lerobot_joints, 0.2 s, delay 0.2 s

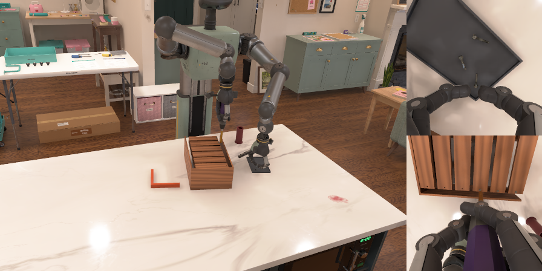R joints 122 23 -118 107 -67 21 -2, 516 -108 1038, 4 0 -100, -99 12 -4, 23, tips 0 -10 144, 23 -9 141, 0 31 146, -23 -9 141. L joints 81 6 -111 56 -68 8 -19, 593 65 784, -7 -2 -100, 94 33 -7, 8, tips 0 14 129, 23 -102 129, 0 -12 131, -23 -103 129. Torso joints 756. Base. Camera 1864 -816 1729, -81 36 -46, 38 92 5
{"right_j1.pos": 121.6, "right_j2.pos": 23.1, "right_j3.pos": -118.3, "right_j4.pos": 106.9, "right_j5.pos": -67.1, "right_j6.pos": 20.6, "right_j7.pos": -1.7, "right_grip.pos": 18, "right_thumb_x.pos": 0.0, "right_thumb_y.pos": -10.5, "right_thumb_z.pos": 144.2, "right_index_x.pos": 23.0, "right_index_y.pos": -8.6, "right_index_z.pos": 141.0, "right_middle_x.pos": 0.0, "right_middle_y.pos": 30.6, "right_middle_z.pos": 146.3, "right_ring_x.pos": -23.0, "right_ring_y.pos": -8.8, "right_ring_z.pos": 141.1, "left_j1.pos": 80.9, "left_j2.pos": 6.2, "left_j3.pos": -111.0, "left_j4.pos": 56.0, "left_j5.pos": -68.3, "left_j6.pos": 7.8, "left_j7.pos": -18.6, "left_grip.pos": 7, "left_thumb_x.pos": 0.0, "left_thumb_y.pos": 14.0, "left_thumb_z.pos": 128.7, "left_index_x.pos": 23.0, "left_index_y.pos": -102.3, "left_index_z.pos": 129.2, "left_middle_x.pos": 0.0, "left_middle_y.pos": -11.9, "left_middle_z.pos": 130.8, "left_ring_x.pos": -23.0, "left_ring_y.pos": -102.6, "left_ring_z.pos": 129.2, "t1.pos": 756.2, "forward.pos": 0.0, "left.pos": 0.0, "turn_left.pos": 0.0}

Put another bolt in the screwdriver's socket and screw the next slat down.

{"right_j1.pos": 121.7, "right_j2.pos": 23.1, "right_j3.pos": -118.2, "right_j4.pos": 106.9, "right_j5.pos": -67.1, "right_j6.pos": 20.8, "right_j7.pos": -1.7, "right_grip.pos": 7, "right_thumb_x.pos": 0.0, "right_thumb_y.pos": 14.4, "right_thumb_z.pos": 129.3, "right_index_x.pos": 23.0, "right_index_y.pos": -9.2, "right_index_z.pos": 140.6, "right_middle_x.pos": 0.0, "right_middle_y.pos": -5.4, "right_middle_z.pos": 132.0, "right_ring_x.pos": -23.0, "right_ring_y.pos": -9.2, "right_ring_z.pos": 140.9, "left_j1.pos": 78.7, "left_j2.pos": 4.9, "left_j3.pos": -111.4, "left_j4.pos": 52.2, "left_j5.pos": -67.0, "left_j6.pos": 7.8, "left_j7.pos": -17.6, "left_grip.pos": 7, "left_thumb_x.pos": 0.0, "left_thumb_y.pos": 13.4, "left_thumb_z.pos": 129.5, "left_index_x.pos": 23.0, "left_index_y.pos": -102.5, "left_index_z.pos": 129.0, "left_middle_x.pos": 0.0, "left_middle_y.pos": -11.6, "left_middle_z.pos": 130.7, "left_ring_x.pos": -23.0, "left_ring_y.pos": -102.1, "left_ring_z.pos": 129.7, "t1.pos": 756.3, "forward.pos": 0.0, "left.pos": -0.1, "turn_left.pos": 0.0}
